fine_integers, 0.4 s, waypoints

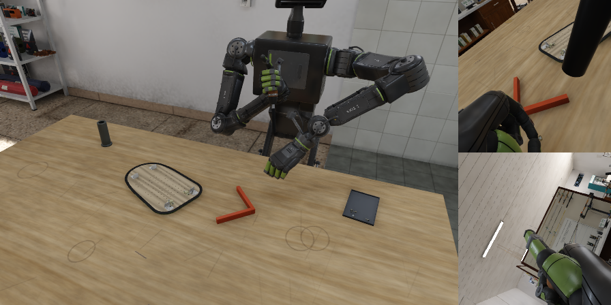R 375 43 409, 61 63 49, 62 -76 21, 0, tips 66 95 80, 21 32 67, 6 29 60, -11 27 59, -29 44 73. L 466 69 83, -13 -21 -97, -82 57 -1, 0, tips 18 -40 105, 19 -54 107, 6 -43 67, -10 -41 60, -22 -40 55. Base. Camera 1330 255 728, -78 -32 -54, -38 93 0
37525,4317,40882,-11995,-6907,-22687,0,6558,9517,7953,2149,3231,6653,551,2902,5964,-1087,2659,5862,-2856,4384,7339,46581,6871,8334,13495,-25866,1891,0,1789,-4013,10504,1904,-5358,10664,623,-4346,6745,-987,-4141,6042,-2168,-3985,5497,0,0,0

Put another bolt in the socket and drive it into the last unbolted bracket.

37493,4370,40933,-12009,-6934,-22671,0,6415,9538,8059,2146,3349,6307,536,3245,5841,-1158,2955,5513,-2873,4395,7228,48389,4929,9256,13534,-24373,3270,0,1800,-4153,10383,1901,-5182,10569,589,-4368,6710,-990,-4144,6038,-2146,-3983,5510,11,7,2
